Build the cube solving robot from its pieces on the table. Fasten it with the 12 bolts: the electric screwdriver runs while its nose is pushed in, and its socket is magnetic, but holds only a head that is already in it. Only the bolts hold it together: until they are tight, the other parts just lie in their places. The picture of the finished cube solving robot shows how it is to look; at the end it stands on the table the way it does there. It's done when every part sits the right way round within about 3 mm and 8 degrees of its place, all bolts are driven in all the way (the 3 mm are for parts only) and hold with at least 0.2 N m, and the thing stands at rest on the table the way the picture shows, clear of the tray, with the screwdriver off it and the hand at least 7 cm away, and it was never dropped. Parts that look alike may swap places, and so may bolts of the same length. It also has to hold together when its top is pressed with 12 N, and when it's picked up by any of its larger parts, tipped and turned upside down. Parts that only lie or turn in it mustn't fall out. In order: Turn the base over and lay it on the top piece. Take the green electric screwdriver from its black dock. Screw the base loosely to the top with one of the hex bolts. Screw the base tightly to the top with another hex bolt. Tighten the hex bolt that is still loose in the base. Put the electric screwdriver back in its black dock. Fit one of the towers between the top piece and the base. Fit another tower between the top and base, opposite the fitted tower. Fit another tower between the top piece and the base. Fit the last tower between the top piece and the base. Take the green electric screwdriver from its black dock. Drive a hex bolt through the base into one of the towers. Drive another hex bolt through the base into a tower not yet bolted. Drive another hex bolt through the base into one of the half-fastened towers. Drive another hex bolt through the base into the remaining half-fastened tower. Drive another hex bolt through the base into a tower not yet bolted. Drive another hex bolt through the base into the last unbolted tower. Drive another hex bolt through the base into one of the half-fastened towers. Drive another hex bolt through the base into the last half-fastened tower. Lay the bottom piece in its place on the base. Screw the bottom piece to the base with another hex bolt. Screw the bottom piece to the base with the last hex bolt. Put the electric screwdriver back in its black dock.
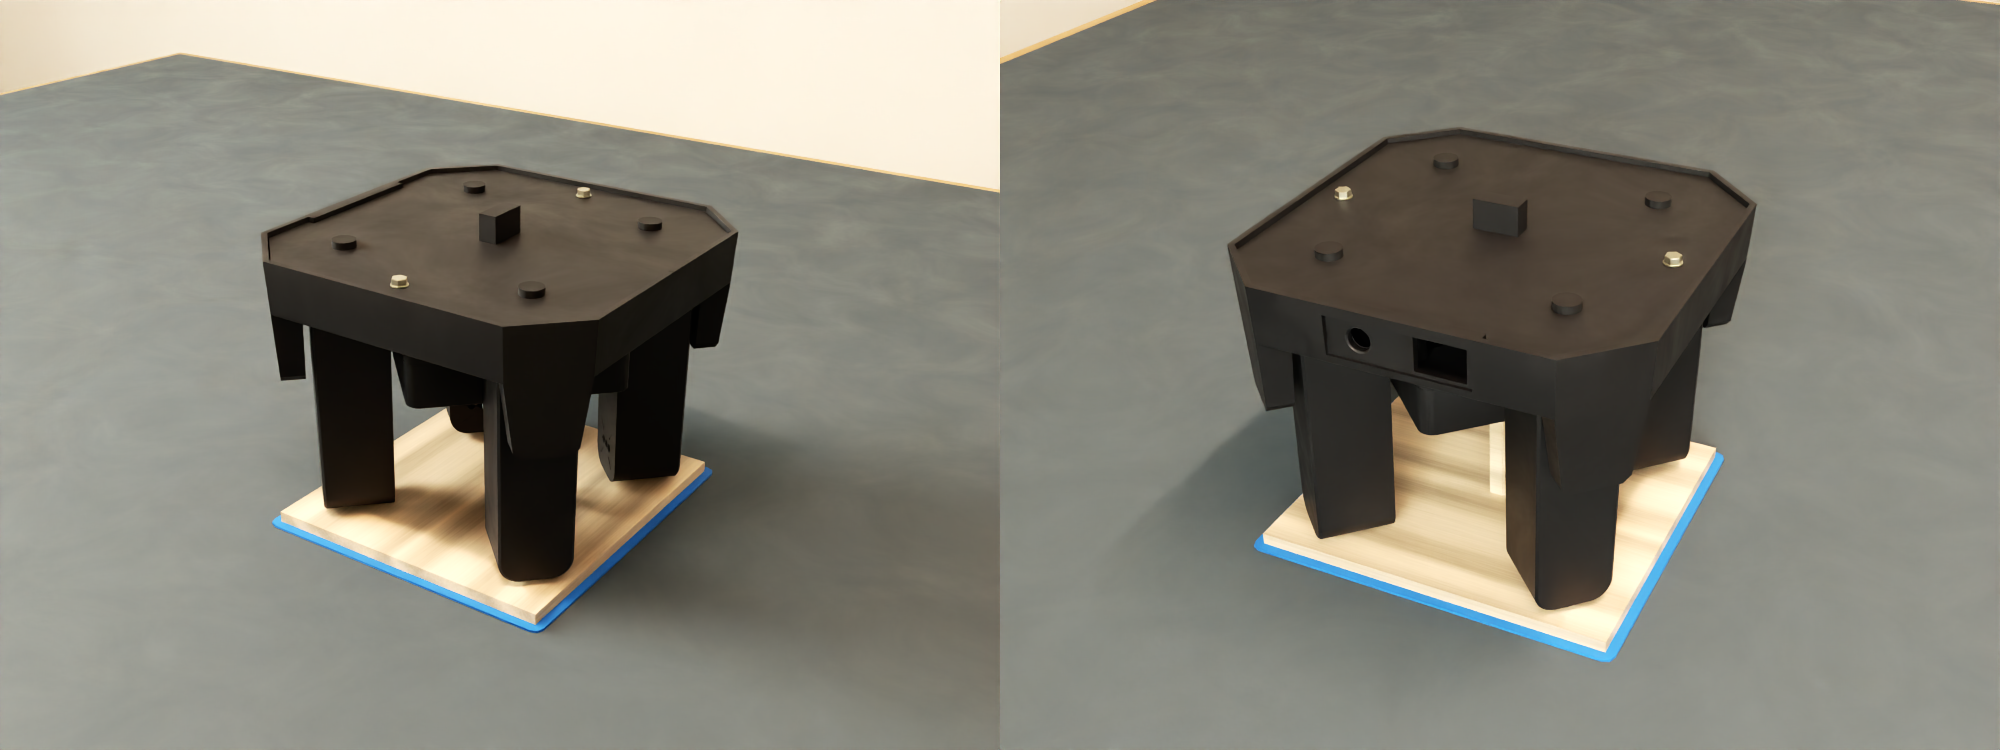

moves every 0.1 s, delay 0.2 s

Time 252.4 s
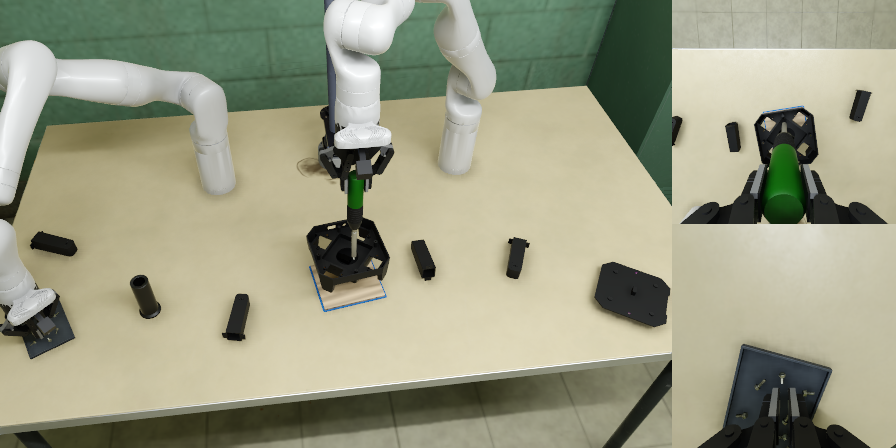C547 R342773425495600505435500424008e357651487 L509692451501600500401501488031e544624520

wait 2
R500501500 L500500500
R500502500 L500503500
R500504501 L500508500
R500505501 L501513500
R500506500 L501517500
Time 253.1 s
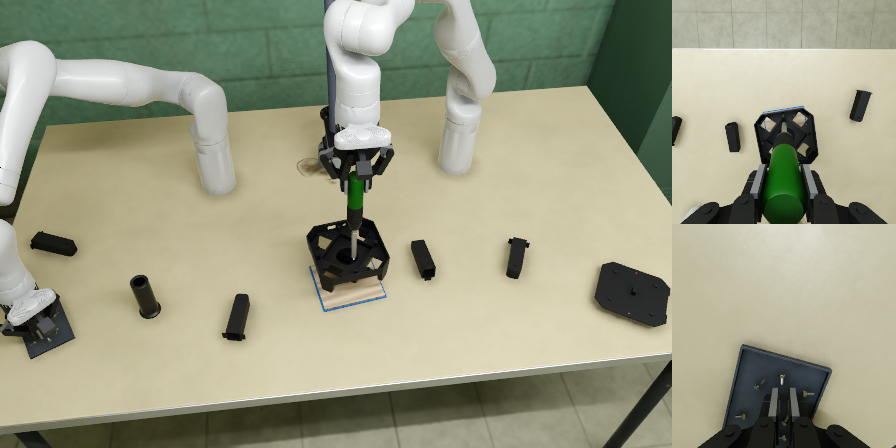C547 R342773425495600505435500424008e357651486 L509692451501600500401501488031e544624520

R500506500 L501516500
R500505500 L501513501
R500503500 L501509500
R500503500 L501506500
L500504500
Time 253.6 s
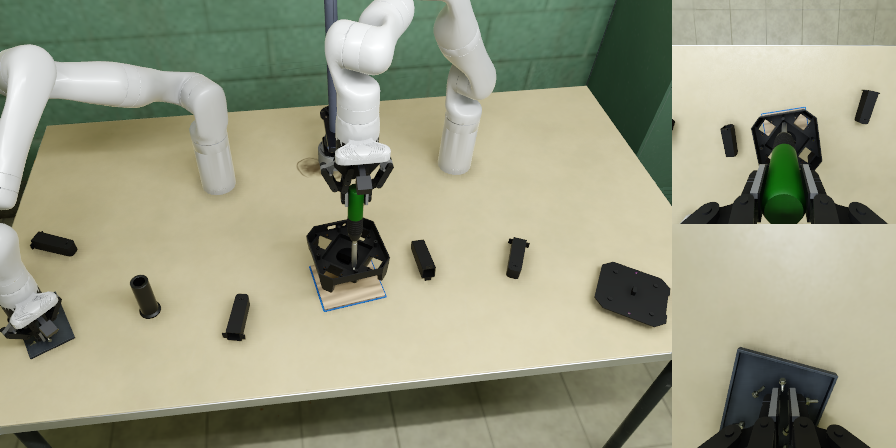C547 R342776425495600505435501424008e356653486 L510701451501600500401501488031e544623521

R499502500 L500503500
R499501500 L499502500
R500502500
L500501501
L500501500
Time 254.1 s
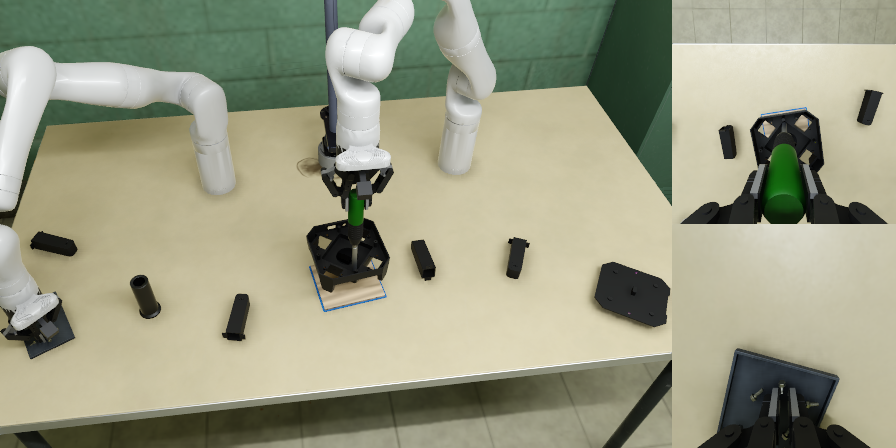C547 R342777425495600505435500424008e356653485 L510703451501600500401501488031e544623521

hold
R500502500500500500495 L500500500
L500501500
L500501500
hold
